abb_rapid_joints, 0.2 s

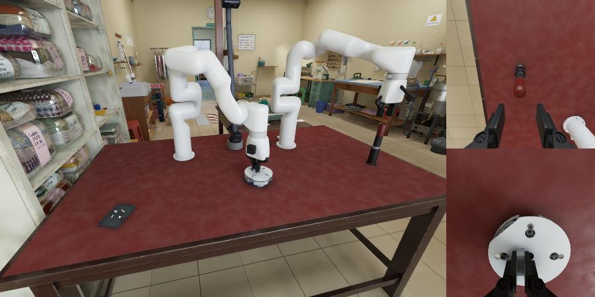R joints 15 15 29 129 -12 38 -73, 398 -8 71, 0 0 -100, 81 58 0, 10. L joints 8 -7 -49 113 -5 71 -40, 389 646 279, 0 0 -100, 0 -100 0, 48. Camera 1170 -324 527, -89 19 -41, 21 98 -2
T_ROB_R: MoveAbsJ [14.6,15.3,29.3,128.6,-12.5,38.5,-72.8], vmax, fine, tool0;
T_ROB_R: g_MoveTo 9.7;
T_ROB_L: MoveAbsJ [7.7,-6.6,-49.1,113.2,-5.3,71.2,-39.6], vmax, fine, tool0;
T_ROB_L: g_MoveTo 47.8;

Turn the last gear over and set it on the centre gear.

T_ROB_R: MoveAbsJ [14.7,15.5,29.1,128.7,-12.7,38.1,-72.6], vmax, fine, tool0;
T_ROB_R: g_MoveTo 0.2;
